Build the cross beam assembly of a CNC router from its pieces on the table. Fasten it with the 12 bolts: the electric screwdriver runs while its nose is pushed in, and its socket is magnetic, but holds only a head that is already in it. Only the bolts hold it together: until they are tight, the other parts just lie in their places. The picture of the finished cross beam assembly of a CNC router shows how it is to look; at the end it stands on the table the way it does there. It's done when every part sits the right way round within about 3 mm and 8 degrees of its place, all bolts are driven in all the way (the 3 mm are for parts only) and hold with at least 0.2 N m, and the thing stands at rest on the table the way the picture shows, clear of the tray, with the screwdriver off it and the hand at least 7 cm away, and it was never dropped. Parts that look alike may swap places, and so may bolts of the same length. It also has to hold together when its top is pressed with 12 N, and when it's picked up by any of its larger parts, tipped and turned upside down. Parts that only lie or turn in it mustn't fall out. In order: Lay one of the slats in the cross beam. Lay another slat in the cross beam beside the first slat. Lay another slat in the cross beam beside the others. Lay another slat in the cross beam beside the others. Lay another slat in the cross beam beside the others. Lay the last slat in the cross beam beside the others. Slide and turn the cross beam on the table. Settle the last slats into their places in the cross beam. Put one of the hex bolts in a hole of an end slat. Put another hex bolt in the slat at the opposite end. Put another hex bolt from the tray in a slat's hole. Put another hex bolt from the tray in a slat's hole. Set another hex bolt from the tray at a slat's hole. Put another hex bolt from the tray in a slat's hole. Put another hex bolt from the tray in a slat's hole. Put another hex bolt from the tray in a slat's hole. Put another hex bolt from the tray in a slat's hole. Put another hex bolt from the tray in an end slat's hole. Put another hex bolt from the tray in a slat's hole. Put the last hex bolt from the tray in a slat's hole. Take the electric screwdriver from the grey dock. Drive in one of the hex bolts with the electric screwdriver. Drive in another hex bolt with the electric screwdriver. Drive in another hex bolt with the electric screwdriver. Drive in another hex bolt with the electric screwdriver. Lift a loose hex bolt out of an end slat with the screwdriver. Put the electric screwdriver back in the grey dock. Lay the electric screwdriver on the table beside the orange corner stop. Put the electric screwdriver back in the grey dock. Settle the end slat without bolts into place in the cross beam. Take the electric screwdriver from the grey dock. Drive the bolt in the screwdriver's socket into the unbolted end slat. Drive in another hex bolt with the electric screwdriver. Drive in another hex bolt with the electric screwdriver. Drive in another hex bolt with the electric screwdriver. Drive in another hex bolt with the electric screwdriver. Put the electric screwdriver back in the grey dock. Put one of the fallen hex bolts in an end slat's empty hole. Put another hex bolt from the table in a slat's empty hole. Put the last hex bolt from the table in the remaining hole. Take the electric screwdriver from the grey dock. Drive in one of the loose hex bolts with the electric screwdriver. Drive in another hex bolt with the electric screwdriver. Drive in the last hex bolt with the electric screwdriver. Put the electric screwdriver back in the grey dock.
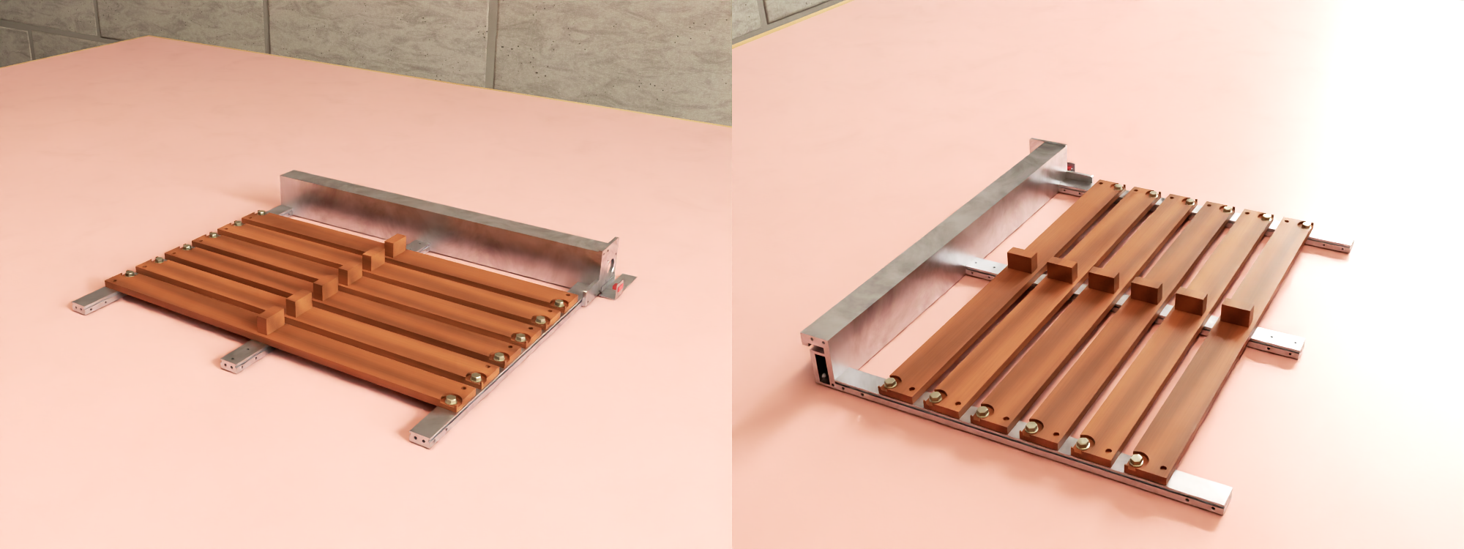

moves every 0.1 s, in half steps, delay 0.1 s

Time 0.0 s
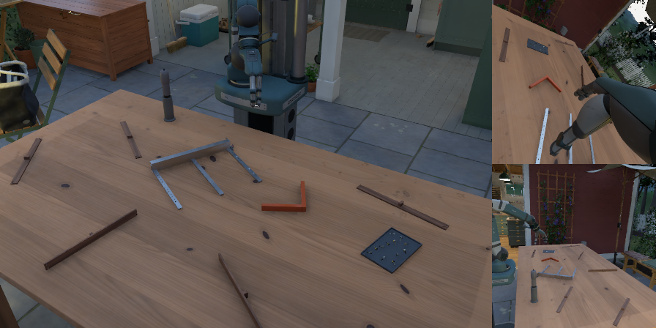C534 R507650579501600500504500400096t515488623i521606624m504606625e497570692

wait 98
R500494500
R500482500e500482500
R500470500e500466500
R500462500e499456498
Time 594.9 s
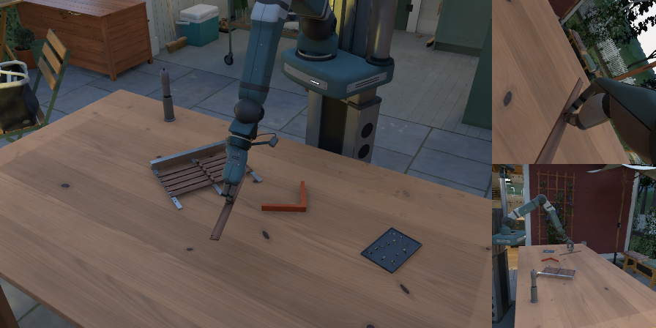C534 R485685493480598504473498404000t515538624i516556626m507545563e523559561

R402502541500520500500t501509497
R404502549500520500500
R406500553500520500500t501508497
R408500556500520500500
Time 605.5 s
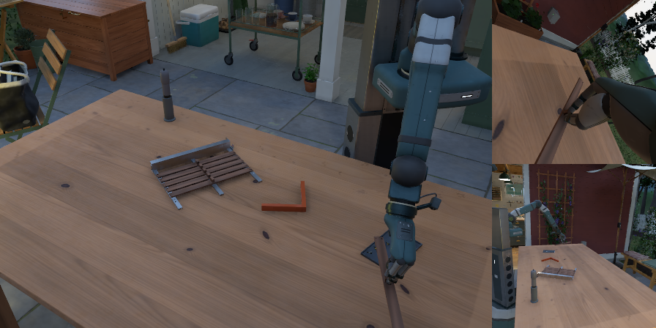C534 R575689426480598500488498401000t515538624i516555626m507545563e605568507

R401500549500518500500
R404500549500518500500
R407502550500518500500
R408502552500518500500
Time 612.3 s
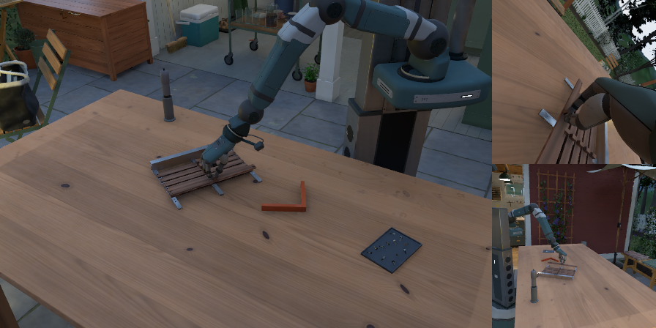C534 R474701542489598517411498454000t515538624i516555626m507545563e555578560

R506528511
R502522504t501508498
hold
hold
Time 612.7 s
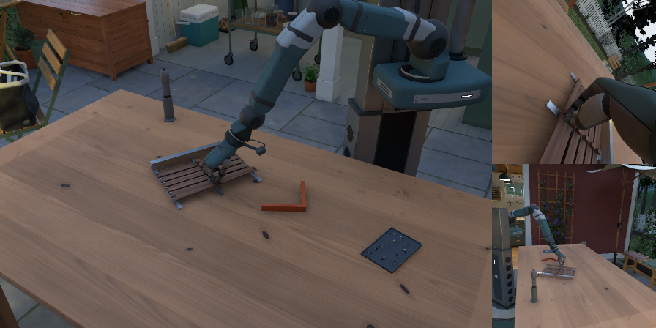C534 R475706544489598519412499453000t515538624i516555626m507545563e553581561

hold
hold
hold
R500500500
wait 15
R501504502
R500508504499500503500
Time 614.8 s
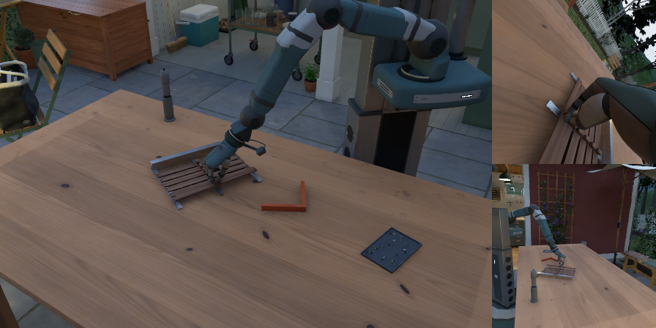C534 R475706544489598519412499453000t515538624i516555626m507545563e553581561

R498508505t502508497
R499506503
R500504500
R500504500
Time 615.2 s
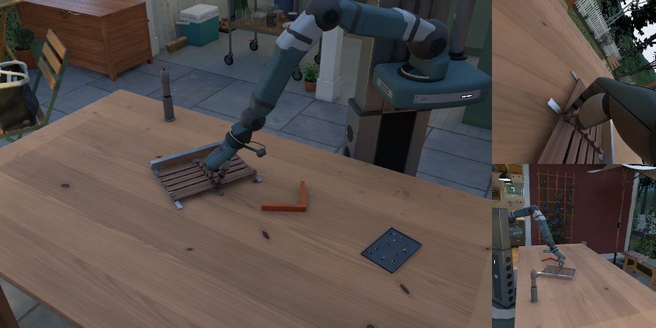C534 R475707544488597519412498453000t515538624i516555626m507545563e553582561

hold
R500502500498502501500t501508498
R501500497497502499500
R501500497497502499500
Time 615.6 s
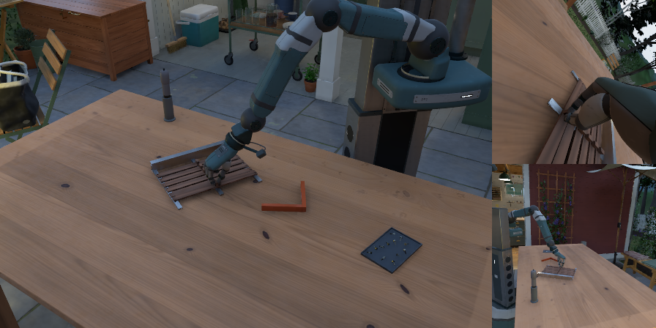C534 R475708544487597519412497453000t516538624i516555626m507545563e553583561

R501502497
R502504499499500503500
R501504502
R501504502499500503500
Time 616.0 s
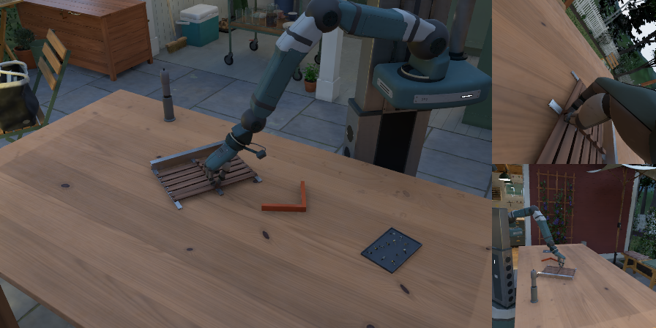C534 R475708544487598517411497454000t515538624i516555626m507545563e553583561

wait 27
Rt500508497
hold
hold
R501500502500500504500t501507498
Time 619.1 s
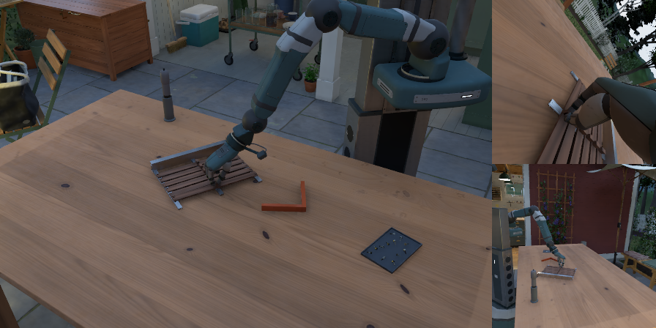C534 R475708544486598517411495455000t515538624i516555626m507545563e552583561

R500498504498500505500
R501498502500500504500t501507498
R501498497501498502500
R502498495
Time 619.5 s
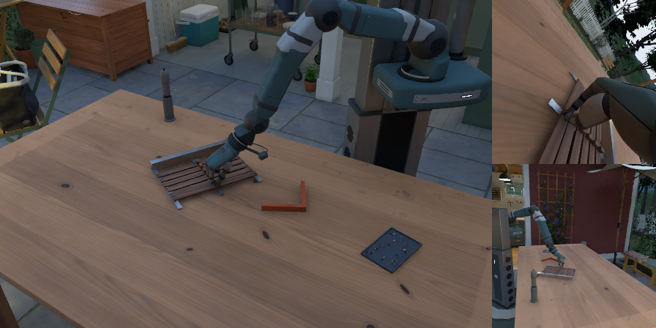C534 R475708544483597517411493454000t515540624i516554625m507545563e553583561

R501498497502498499500
R499502498
R499504498501500497500
hold
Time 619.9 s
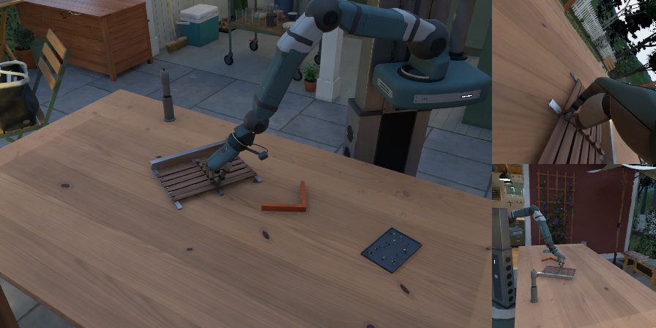C534 R475708544484597518412494453000t515540624i516554625m507545563e553583561

R502502499501500497500
hold
R500502500
hold
